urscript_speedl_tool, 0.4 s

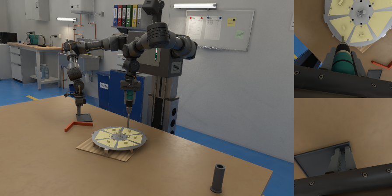R -433 578 1563, 0 100 0, -32 0 95, 11. L -72 387 1303, 0 100 -1, -99 0 -11, 36. Base. Camera 1353, 2 26 96, 100 -7 0

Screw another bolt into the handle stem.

speedl(in_tool([0.000, 0.000, 0.000, 0.00, 0.00, 0.00]), a=5) # right
rq_move(230) # right
speedl(in_tool([0.001, -0.004, 0.004, 0.00, 0.00, 0.00]), a=5) # left
rq_move(255) # left
set_base([0.000, 0.000, 0.000])
